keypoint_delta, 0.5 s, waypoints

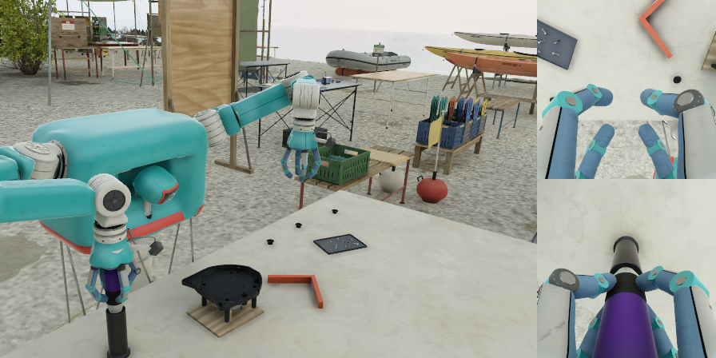R -287 530 808, 0 100 0, -70 0 -72, 28, tips 0 -22 120, 21 0 119, 0 20 119, -21 0 119. L 105 388 1211, 0 100 0, 13 0 -99, 39, tips 0 26 123, 26 0 123, 0 -26 123, -26 0 123. Base. Camera 675, 1 32 95, 100 -5 0

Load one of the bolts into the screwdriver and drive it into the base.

R500501500489499490510500511t500522487i465503474m500466474r535503474 L500500499508501442492499562t500534503i553500495m500465503r446500495 B500500500
